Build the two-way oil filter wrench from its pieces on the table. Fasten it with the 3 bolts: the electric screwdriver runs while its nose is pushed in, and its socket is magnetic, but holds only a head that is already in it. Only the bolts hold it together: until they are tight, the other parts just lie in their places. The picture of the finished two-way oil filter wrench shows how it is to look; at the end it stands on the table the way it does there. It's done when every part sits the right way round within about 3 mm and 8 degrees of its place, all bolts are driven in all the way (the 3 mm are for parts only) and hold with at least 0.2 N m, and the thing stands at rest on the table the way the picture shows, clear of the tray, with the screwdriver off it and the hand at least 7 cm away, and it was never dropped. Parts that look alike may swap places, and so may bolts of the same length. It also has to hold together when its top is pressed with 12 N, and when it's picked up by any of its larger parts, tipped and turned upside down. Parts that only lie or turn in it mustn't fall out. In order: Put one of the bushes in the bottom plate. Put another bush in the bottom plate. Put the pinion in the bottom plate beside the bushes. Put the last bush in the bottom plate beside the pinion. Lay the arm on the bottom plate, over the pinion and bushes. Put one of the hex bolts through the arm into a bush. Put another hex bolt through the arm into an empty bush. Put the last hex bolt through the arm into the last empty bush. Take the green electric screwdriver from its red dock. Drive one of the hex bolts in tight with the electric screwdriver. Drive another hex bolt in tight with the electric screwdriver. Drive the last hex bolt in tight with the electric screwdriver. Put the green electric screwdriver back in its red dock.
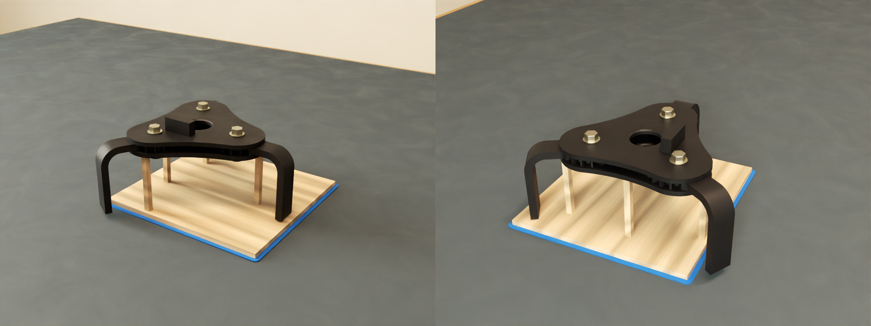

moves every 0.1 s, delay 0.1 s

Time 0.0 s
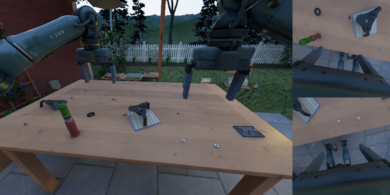C529 R542536313500600499600499490110e601514281 L450539355500600500599500489110e409516302 E506529

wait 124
R500498500 L500498500
R500492500e500492500 L500492500e500492500
R500484500e500483500 L500484500e500484500
R500477500e501476500 L500477500e499476500
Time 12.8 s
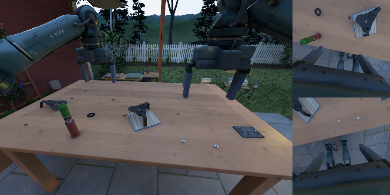C529 R542535313501600499600499490110e600514281 L450538355500600500599500489110e409516302 E506529

R500473500e501473500 L500474500e499473500
R500472500e501472501 L500472500e499471500
R500474500e501473501 L500473500e499473501
R500479500e502477502 L500479500e498478502
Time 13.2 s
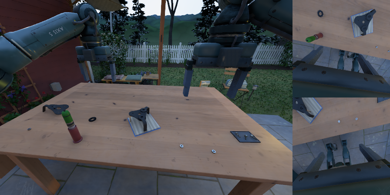C529 R542534313500600499600499490110e600514281 L450537355500600500599500489110e409516301 E506529

R500487500 L500487500
Le498494501
hold
hold
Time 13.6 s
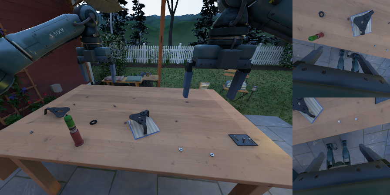C529 R542535313500600499600499490110e600514281 L450539355500600500599500489110e409516302 E506529

L500500500
R500499500
hold
B503502500
B510507500
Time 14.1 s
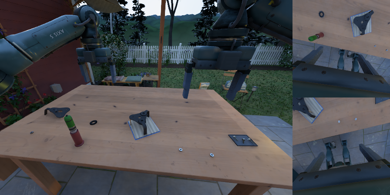C529 R542535313500600499600500490110e600513281 L450538355500600500599500489110e409516302 E506529

B518513500
B526519500
B532524500
B538529500
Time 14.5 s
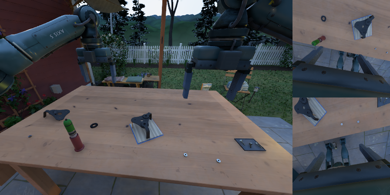C529 R542535313500600499600500490110e600513281 L450538355500600500599500489110e409516302 E506529

B543532500
B546534500
B548535500
B549536500
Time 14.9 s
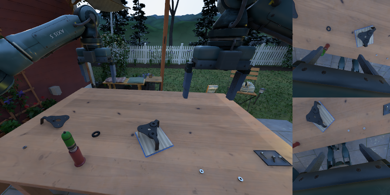C529 R542535313500600499600499490110e602513278 L450539355500600500599500489110e411516299 E506529

B548535500
B545534500
B541530500
B536527500
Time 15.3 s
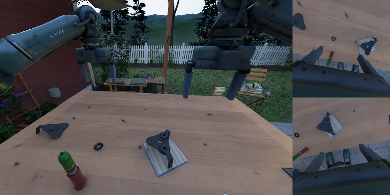C529 R542535313501600499600499490110e602513278 L450539355500600500599500489110e410516299 E506529

B530522500
B524518500
B516512500
B508506500
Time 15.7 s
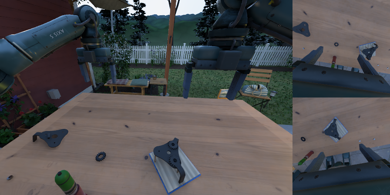C529 R542535313501600499600499490110e601513280 L450539355500600500599500489110e410516301 E506529

hold
hold
hold
hold
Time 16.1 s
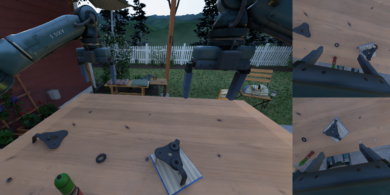C529 R542535313500600499600499490110e600513281 L450539355500600500599500489110e409516302 E506529

hold
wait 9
E496505
E481522
E464543
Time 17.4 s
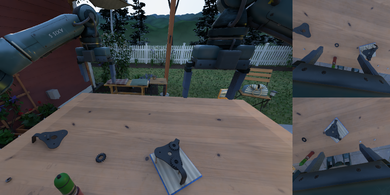C529 R541535313500600499600499491110e600513282 L449538354500600500599500490110e408516301 E505529

E457552
E466541
hold
hold
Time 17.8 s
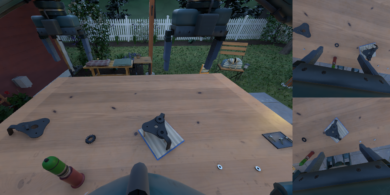C540 R526531321501600499600499508110e590509300 L429534346500600500600500506110e397511287 E496540

hold
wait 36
R500500500500500500494
R505506497e507500496
R512514493500500500484e518500490
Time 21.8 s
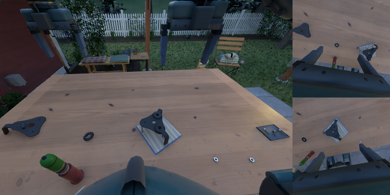C541 R525530321501600499600499508108e589508301 L428534346500600500600500507110e397511286 E495541

R519523489e528500482
R525531486500500500485e534500476
R527536485e534507476
R527539486500500500485
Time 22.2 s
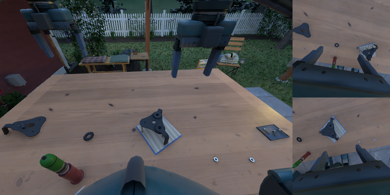C541 R533540317501600499600499508084e600509293 L428534346500600500600500507110e397511286 E495541

R526541488
R525541489499500500485
R525541489
R525542489500500500485e524522477
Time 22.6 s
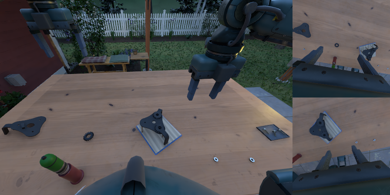C541 R545559310500600499600500509056e615521283 L428533346500600500600500507110e397511286 E495541

R526543490
R527542491500500500488
R527542491
R525541492500500500495
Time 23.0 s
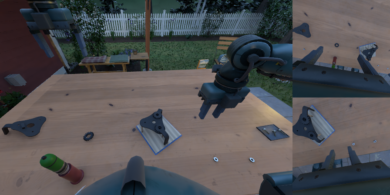C541 R555576306500600499600500509036e622528275 L428533346500600500600500507110e397511286 E495541

R524542492
R524543492
R522542488
R518541480
